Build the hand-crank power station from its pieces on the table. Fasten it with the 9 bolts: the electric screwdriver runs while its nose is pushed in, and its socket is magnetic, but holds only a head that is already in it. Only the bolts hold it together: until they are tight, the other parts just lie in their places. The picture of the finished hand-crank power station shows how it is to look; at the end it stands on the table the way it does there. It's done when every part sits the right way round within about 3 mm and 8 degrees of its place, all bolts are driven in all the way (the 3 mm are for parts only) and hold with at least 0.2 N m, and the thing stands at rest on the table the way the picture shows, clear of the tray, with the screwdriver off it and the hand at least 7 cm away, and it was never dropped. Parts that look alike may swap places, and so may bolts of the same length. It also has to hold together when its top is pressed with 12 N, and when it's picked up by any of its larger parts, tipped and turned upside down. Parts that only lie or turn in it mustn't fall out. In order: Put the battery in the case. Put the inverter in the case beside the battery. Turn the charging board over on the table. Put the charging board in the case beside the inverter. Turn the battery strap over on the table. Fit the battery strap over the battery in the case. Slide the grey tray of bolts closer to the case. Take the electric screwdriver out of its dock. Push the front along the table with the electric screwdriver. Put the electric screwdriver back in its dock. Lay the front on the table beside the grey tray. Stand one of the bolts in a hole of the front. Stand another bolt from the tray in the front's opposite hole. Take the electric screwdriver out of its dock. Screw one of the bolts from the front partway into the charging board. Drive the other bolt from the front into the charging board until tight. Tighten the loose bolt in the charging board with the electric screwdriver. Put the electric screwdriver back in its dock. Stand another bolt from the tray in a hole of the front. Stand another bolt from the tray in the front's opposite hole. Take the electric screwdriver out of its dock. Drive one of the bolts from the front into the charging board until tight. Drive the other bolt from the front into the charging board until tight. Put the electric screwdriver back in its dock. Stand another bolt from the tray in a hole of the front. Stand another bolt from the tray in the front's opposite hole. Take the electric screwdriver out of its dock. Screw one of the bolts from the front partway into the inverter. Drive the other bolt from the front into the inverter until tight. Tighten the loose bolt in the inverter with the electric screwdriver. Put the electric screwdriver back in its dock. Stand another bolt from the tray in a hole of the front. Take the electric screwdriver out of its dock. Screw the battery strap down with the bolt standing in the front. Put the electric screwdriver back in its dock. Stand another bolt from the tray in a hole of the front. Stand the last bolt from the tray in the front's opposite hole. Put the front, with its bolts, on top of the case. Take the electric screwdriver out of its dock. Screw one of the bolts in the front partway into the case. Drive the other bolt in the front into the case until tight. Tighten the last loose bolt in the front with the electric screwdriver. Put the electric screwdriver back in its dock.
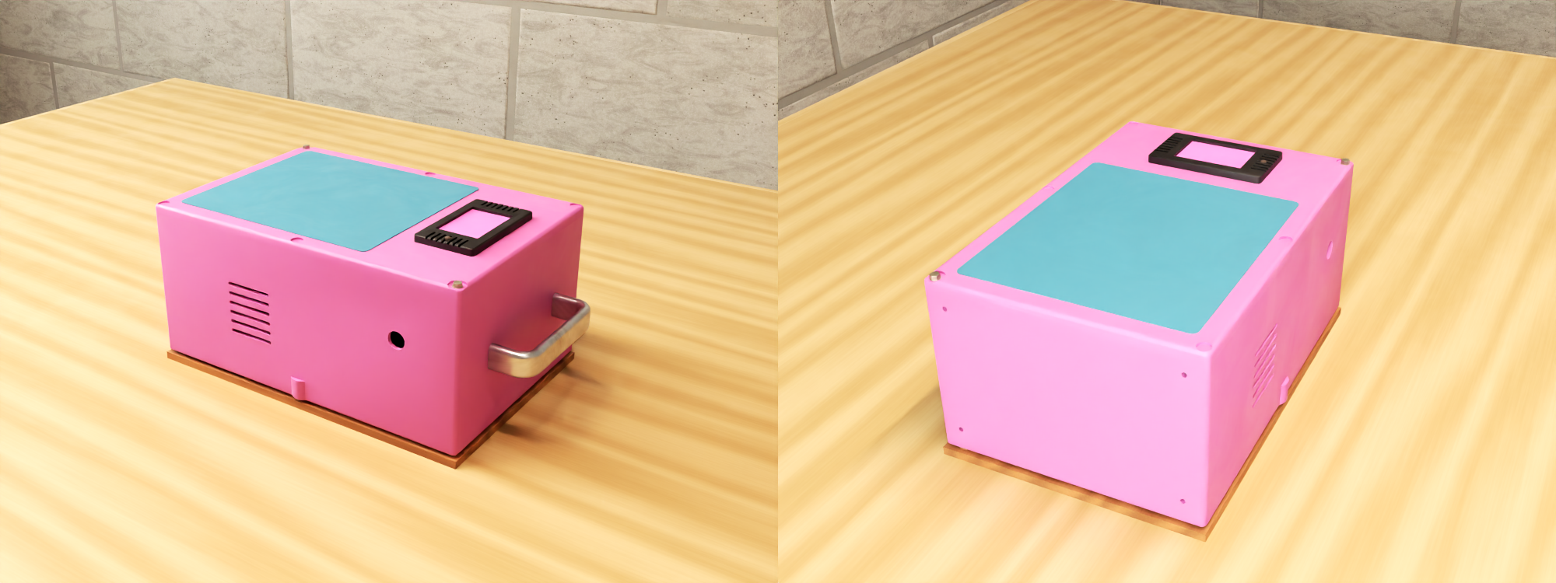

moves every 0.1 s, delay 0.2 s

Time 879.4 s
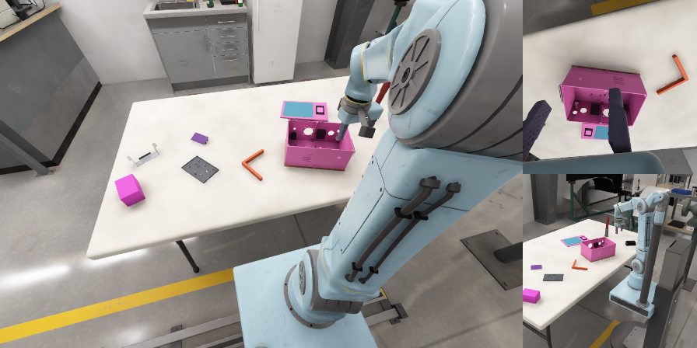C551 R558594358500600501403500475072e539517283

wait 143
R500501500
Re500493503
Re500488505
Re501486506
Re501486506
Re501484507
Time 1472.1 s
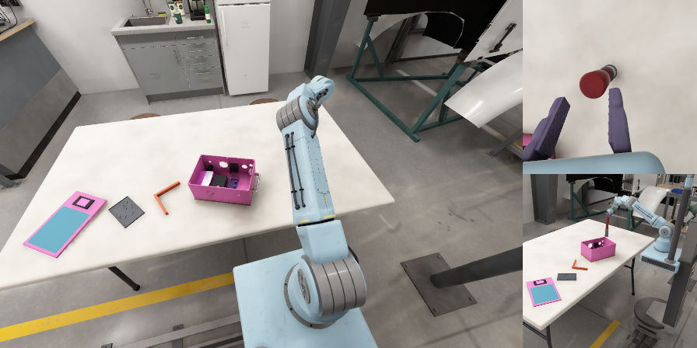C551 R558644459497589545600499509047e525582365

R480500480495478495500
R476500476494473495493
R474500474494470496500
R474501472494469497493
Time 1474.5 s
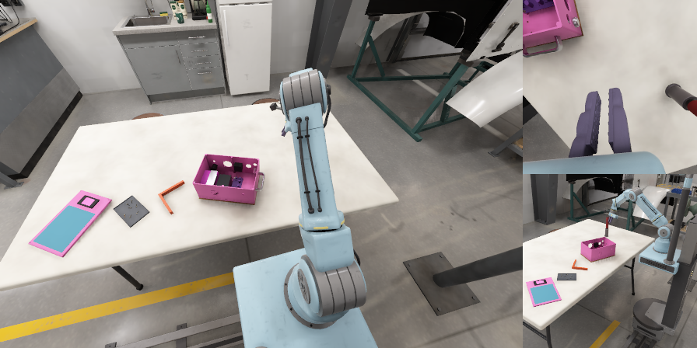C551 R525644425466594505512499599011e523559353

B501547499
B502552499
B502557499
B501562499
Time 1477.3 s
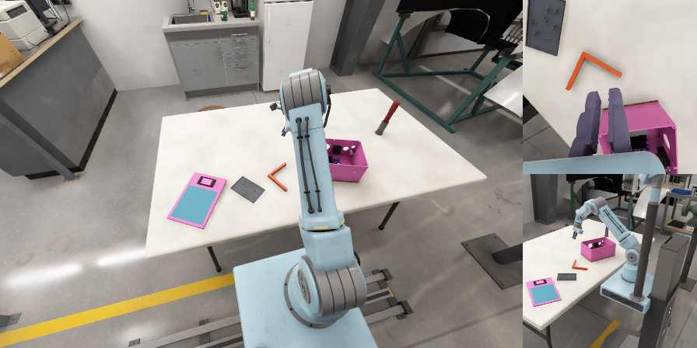C551 R525644425466594505512499599011e524559352

hold
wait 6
R497505497500500502500
R491512491500500504500
R485520485501500506500
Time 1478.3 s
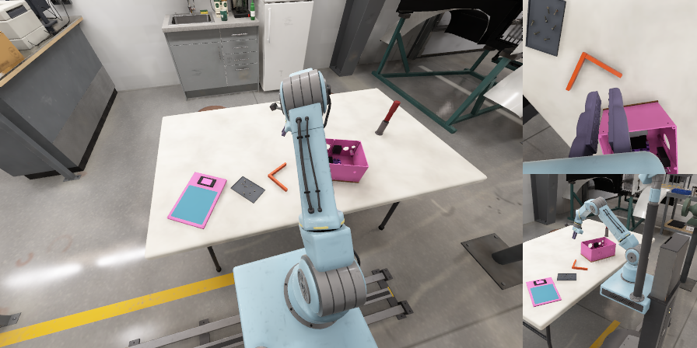C551 R524646424465593505512499599011e524559352

R478527480501500509500
R475532477501499511500
R475534475501499512500
R474534474501500512500
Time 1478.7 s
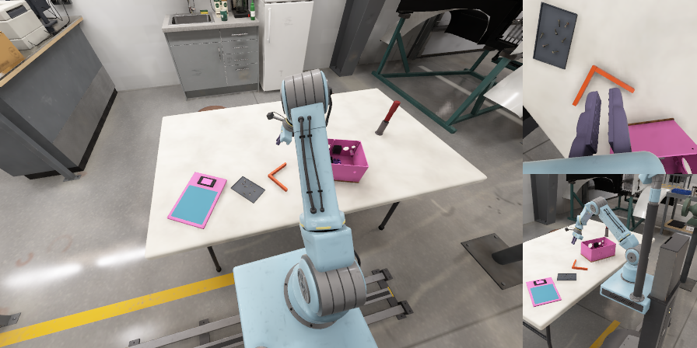C551 R514658415452588506511499599011e525559352

R473534474501500512500
R472534474501499512500
R473533474501499512500
R473533475501500512500
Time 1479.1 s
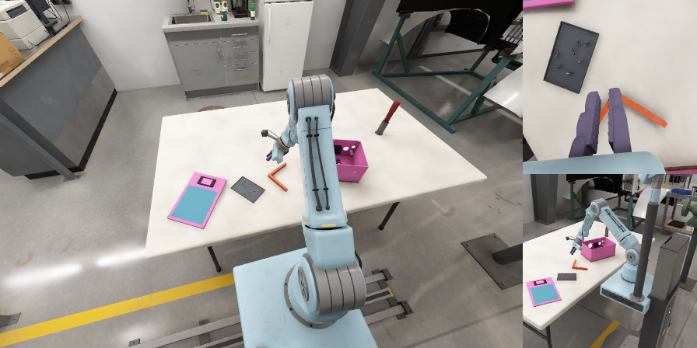C551 R504671406439579507511499599011e529564356

R474533475501500512500
R476531478501500511500
R478529480501500510500
R481524486501499507500
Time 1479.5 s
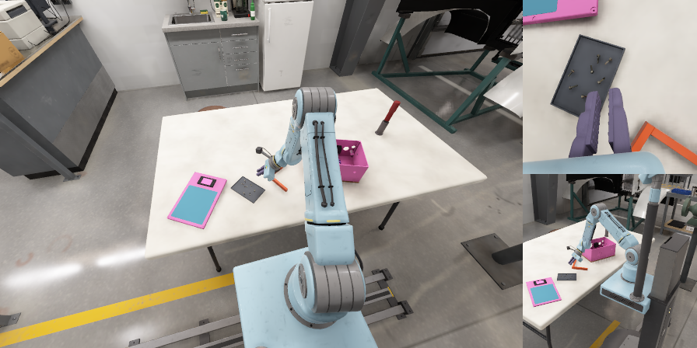C551 R493685395426567508511500599011e535575362

R485520492
R491513497500500502500
R496506498
hold
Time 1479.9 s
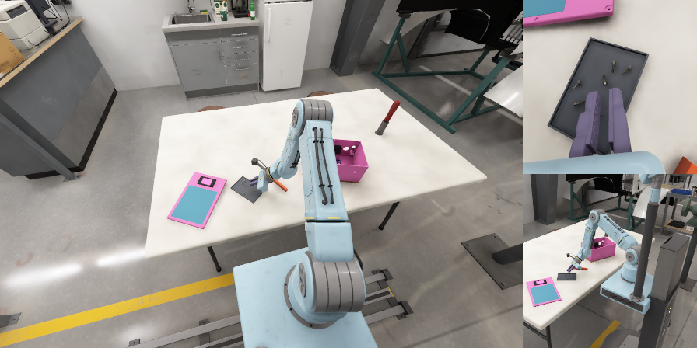C551 R486694391422562508510500600011e536584366

hold
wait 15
R498502500500499500500
R496503500
R495504500500498500500
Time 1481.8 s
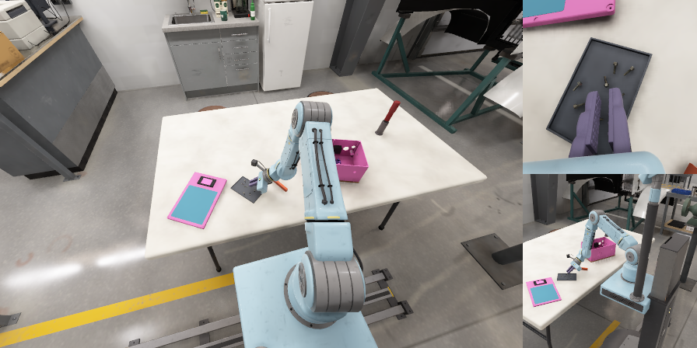C551 R486694391422562508510500600011e535585366

R495504500
R495504500500498500500
R495503500500498500500
R495503500500498499500
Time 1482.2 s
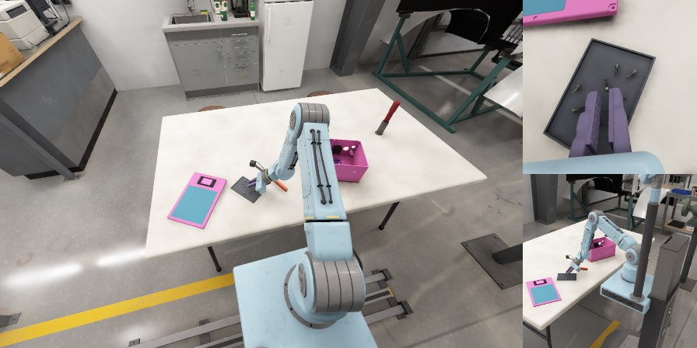C551 R484696391421562506508500600011e534587367

R502499500500500500500
hold
hold
hold
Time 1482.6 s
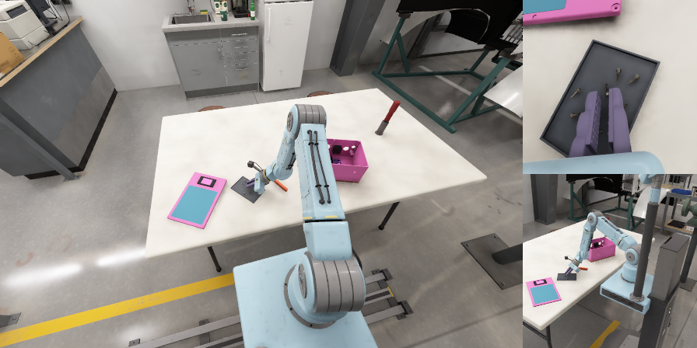C551 R484696391421562505506500600011e534587367

hold
R500500500
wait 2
R500501500
R500502500
R500502500
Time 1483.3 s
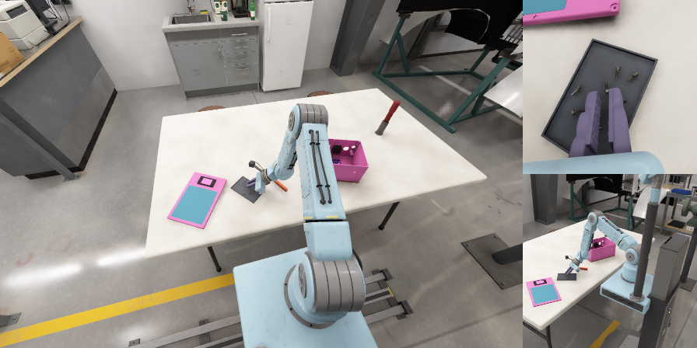C551 R483696391421562505506500600011e534587367

R500502500
hold
R499502500
hold
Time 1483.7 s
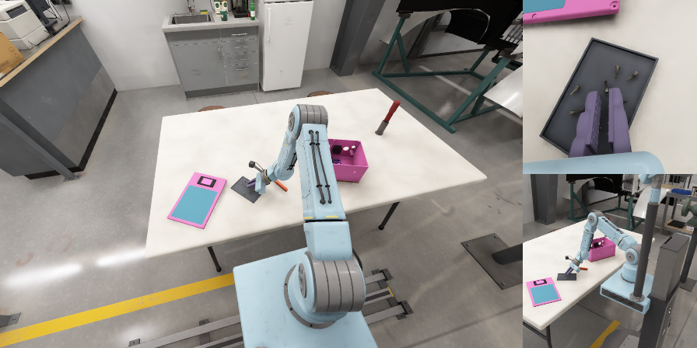C551 R483697391421562505506500600011e534588367

R500502500
hold
R500501500
R500501500
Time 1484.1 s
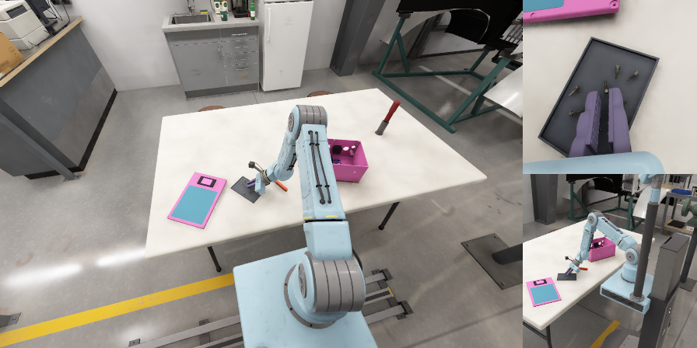C551 R483698391421562505506500600011e534588368

R500502500
R500502500
R500502500
hold
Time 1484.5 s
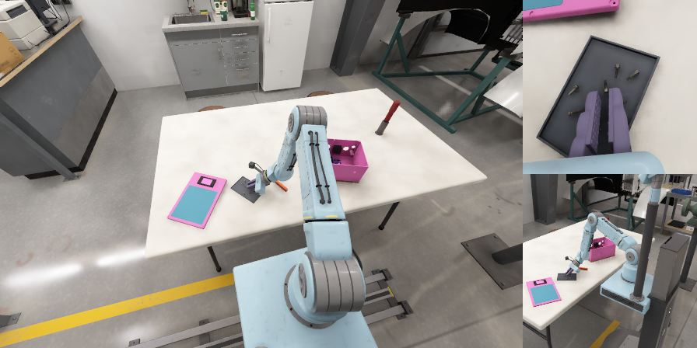C551 R483699391421562505506500600011e534589368

R500501500
R500501500
hold
R500501500
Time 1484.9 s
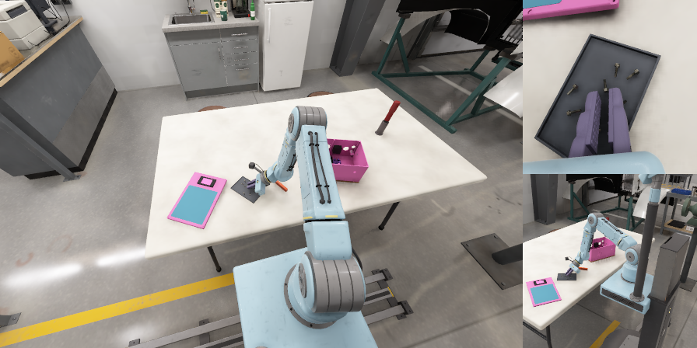C551 R483699391421562505506500600011e534589368

R499502500
hold
R500501500
R500501500
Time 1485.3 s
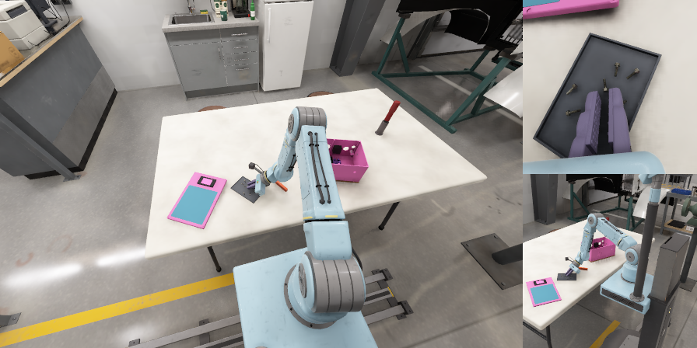C551 R483700391421562505506500600011e533590368

R500502500
hold
R500500500
hold
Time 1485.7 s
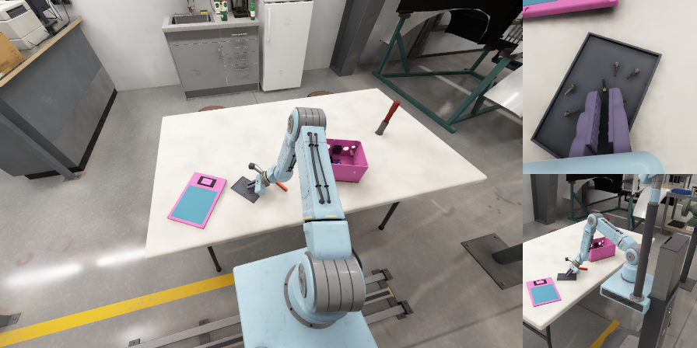C551 R483700391421562505506500600011e534590368

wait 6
R500500500500500500489
hold
hold
hold
hold
hold
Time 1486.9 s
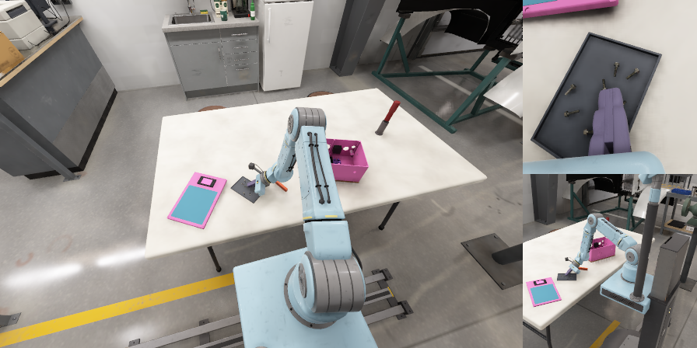C551 R483700391421562505506500600000e533590368

hold
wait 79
R500498500
R500496500500500499514
R501494500500499499506
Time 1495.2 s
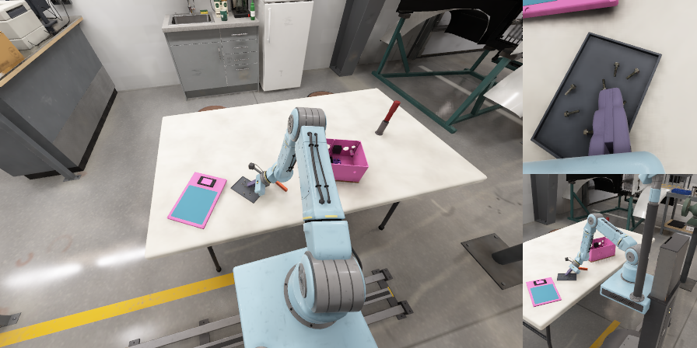C551 R483700391421562505506500600000e533590368

R502493500500498500511
R504491501500498500500
R505490500500497500500
R504493500500497500500
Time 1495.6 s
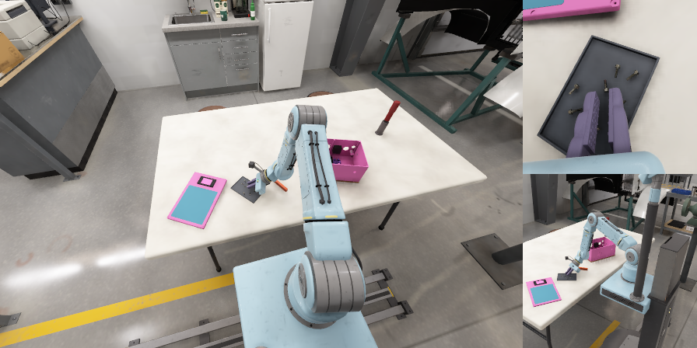C551 R484697391422562503504500600012e533587367

hold
hold
hold
hold
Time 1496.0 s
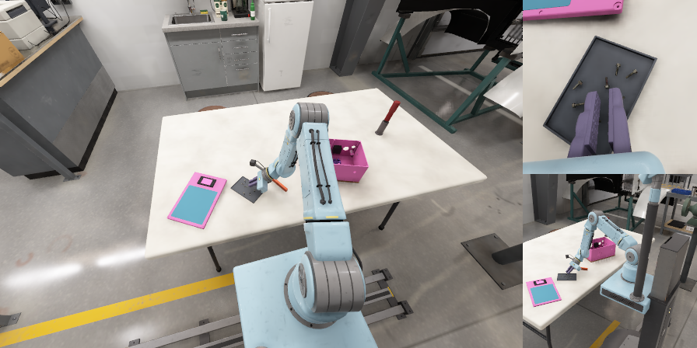C551 R485695391422562501501500600011e534586367

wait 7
R498500500
R496501500
R495503499
R495503499
R495503500500499500500
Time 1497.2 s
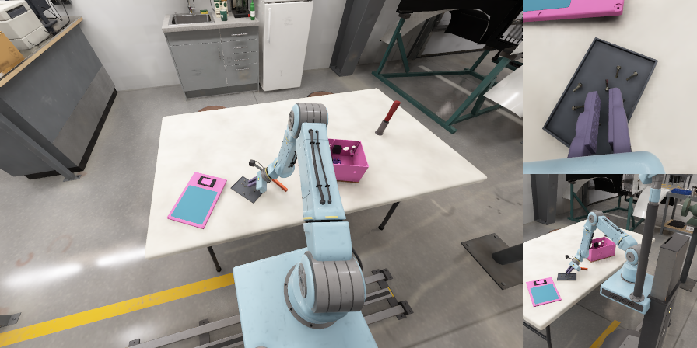C551 R484696391422562501501500600011e533586367

R495503500
R495503499
R495503499
R496503500
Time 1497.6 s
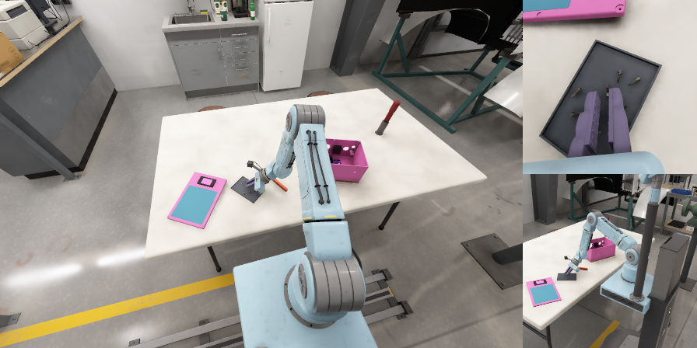C551 R481697391422562501501500600011e532588367

R496504500
R497504500
R498505500
R499504500
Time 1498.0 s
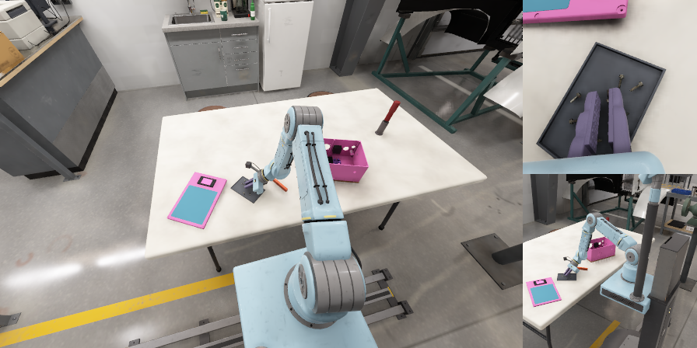C551 R480699391422562501501500600011e530589368

R500503500
R500502500
R500502500
R500502500500499500500
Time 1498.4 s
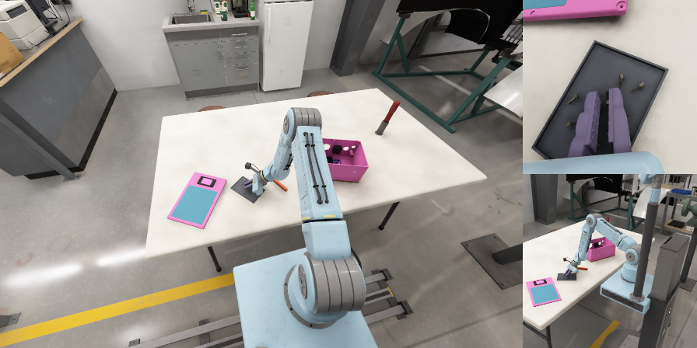C551 R479700391422562501501500600011e530590368

hold
R500500500500500500500
hold
hold
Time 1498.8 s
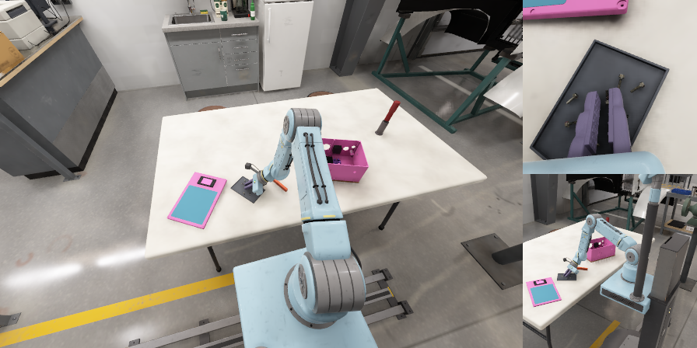C551 R479700391422562500500500600011e530591368

hold
hold
hold
hold
hold
hold
R500501500
R501502500
R500500500
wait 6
R500500500500500500489
R501500500
hold
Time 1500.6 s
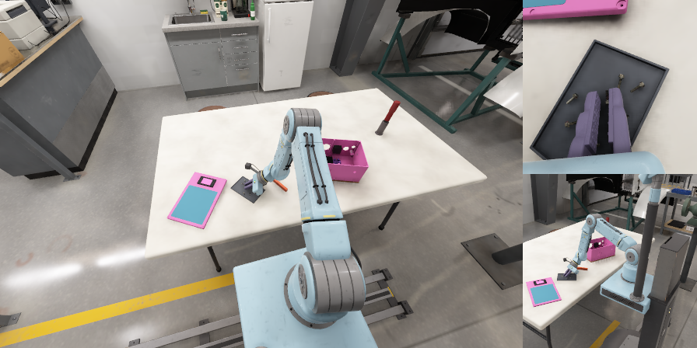C551 R479700391422562500500500600011e530591368

hold
hold
hold
hold
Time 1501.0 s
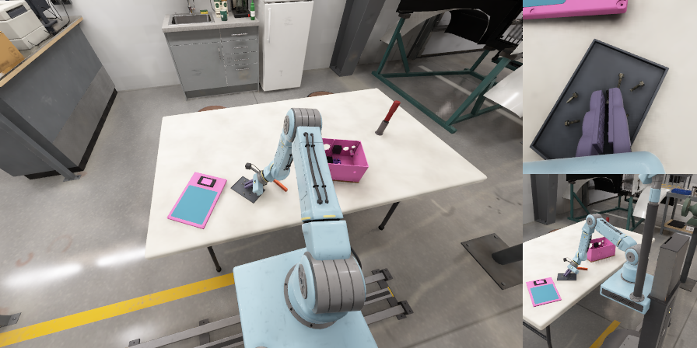C551 R480700391422562500500500600006e530591368

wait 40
R500499500501500500500
R498493500503498499500
R497488500506495498500
R495490501512490496500
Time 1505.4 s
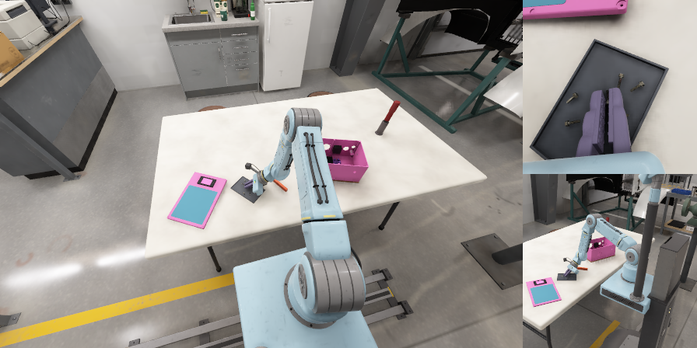C551 R479699391422563501499498600006e530590368

R493495501518485494500
R492497502521481492500
R492497502523479492500
R492497502523477492500
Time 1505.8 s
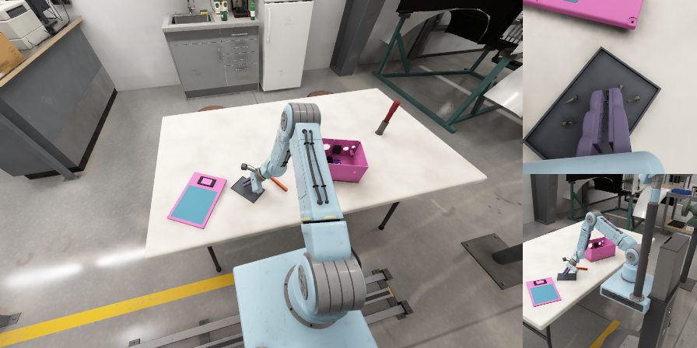C551 R476696391429570501473471592006e527584366

R491497502522477491500
R491497502521476491500
R491497502520476491500
R492497503520475491500
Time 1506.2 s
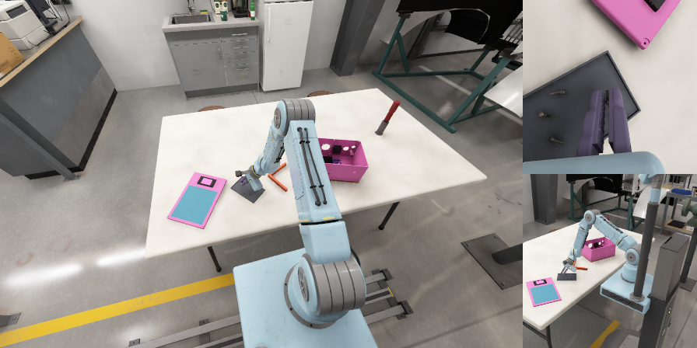C551 R473695392437577501444453568006e521580364

R491497502519475492500
R491497501518474492500
R491497502517473491500
R491496502516473491500
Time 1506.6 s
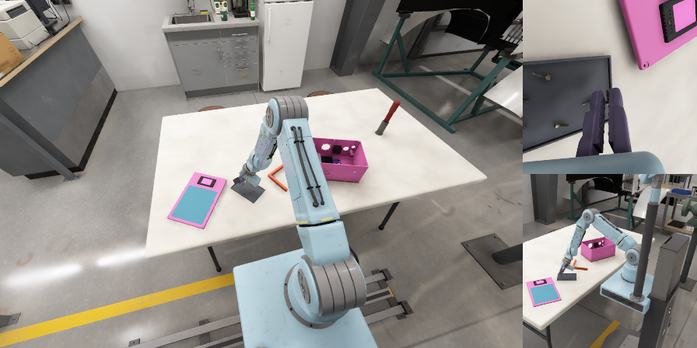C551 R469694393446584502419448525006e515577361

R492497502516472491500
R493497502515472491500
R492497502514471491500
R492496502513471491500
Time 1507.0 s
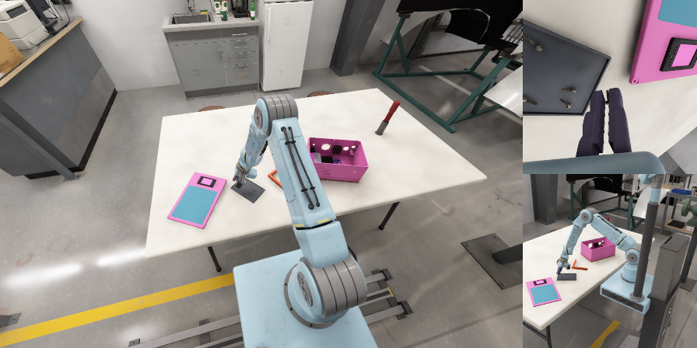C551 R465692394459591502412461471006e507575358

R492497501512471491500
R492497502511471491500
R492497501510470490500
R493496502509470490500
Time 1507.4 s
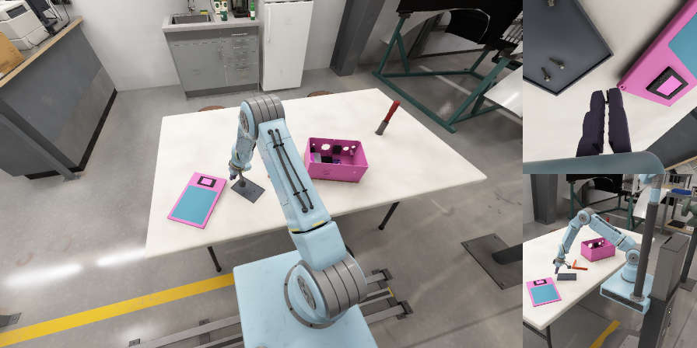C551 R462691395469595503428479434006e498574353

R492496501508470491500
R492497502507469491500
R492497502506469491500e480504490
R491496502505469491500
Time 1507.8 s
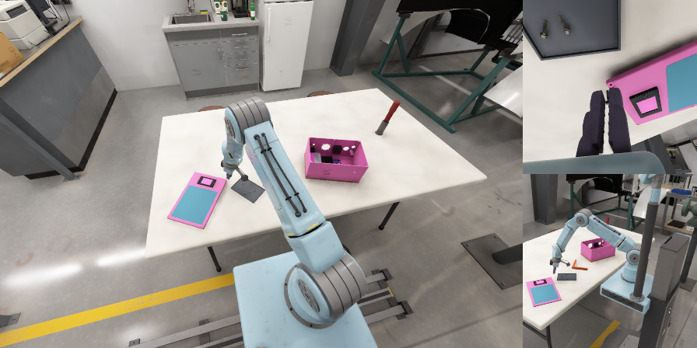C551 R458689396483598504469498405006e490574349

R491496501504469490500
R493497502503470490500
R493499502502472492500
R495506501501480494500
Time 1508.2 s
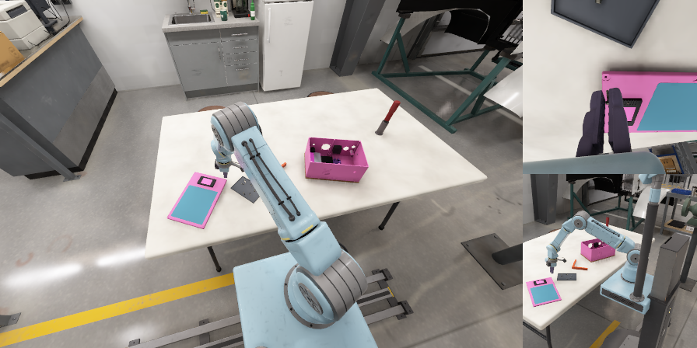C551 R455687396494600504509505401006e482576345

R497511500500488496500
R498508499500495498500
hold
hold
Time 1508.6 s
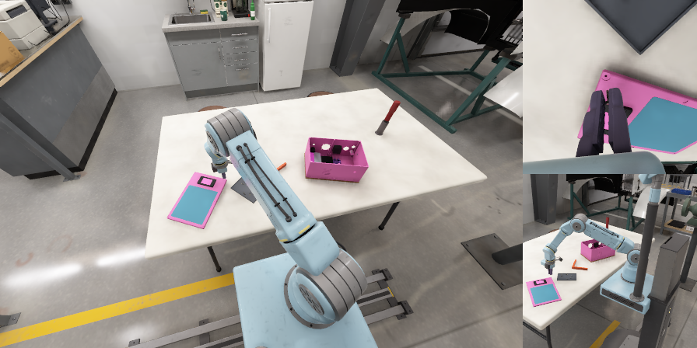C551 R454690396500600504530504405006e480579345

R500500500500500501500
hold
hold
hold
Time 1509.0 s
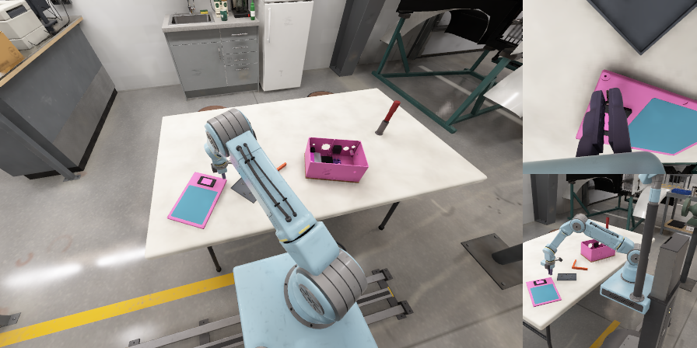C551 R454690397499600504531504405006e480579346

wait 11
R500502501
R501504501
R501506501
R501506501
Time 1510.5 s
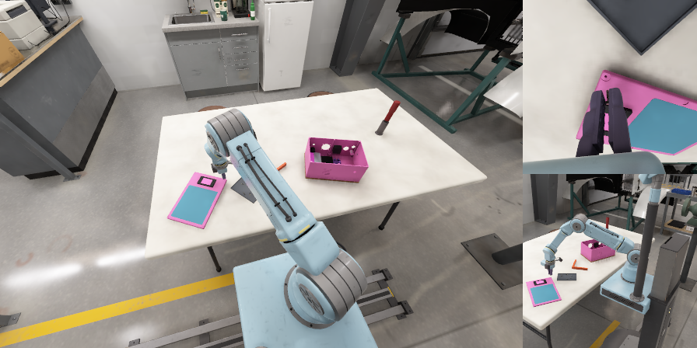C551 R454691397499600504530504405006e480580346

R501505501
R502505501
R502506501
R501506501
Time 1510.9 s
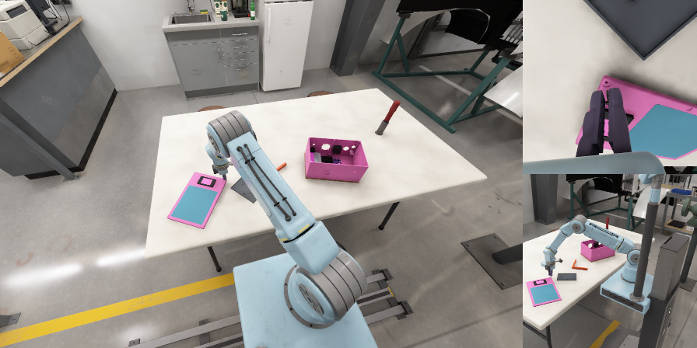C551 R454693397499600504530504405006e480582347

R500505501
R500504501
hold
R500501500
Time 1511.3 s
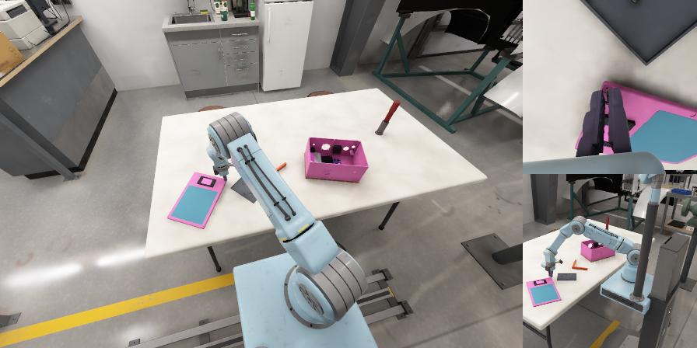C551 R455696397499600504530504405006e480583348

R500501500
R500502500500500502500
R500501500499500505500
R500501500498500508500
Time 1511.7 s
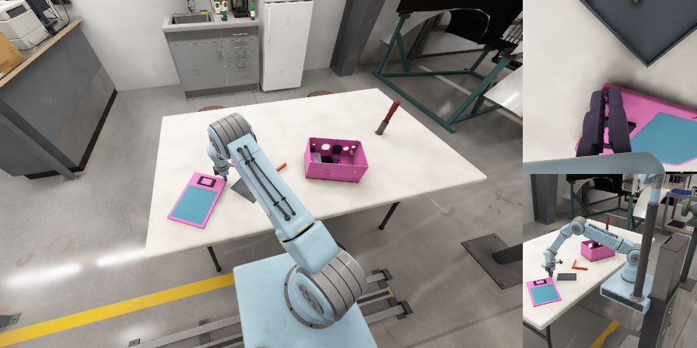C551 R455696398498600504530505405006e481584348

R499501501497500510500
R500501500496500512500
R501501499496499513500
R501501499496500513500
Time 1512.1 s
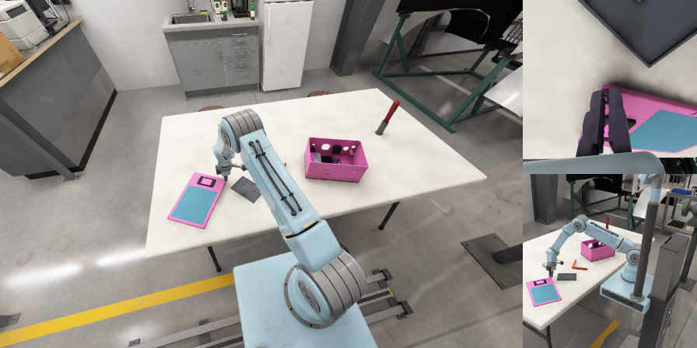C551 R455697398484599500530505405006e491583354

R501501501496500513500
R501501501496500512500
R501501501497500511500
R501502500498500507500
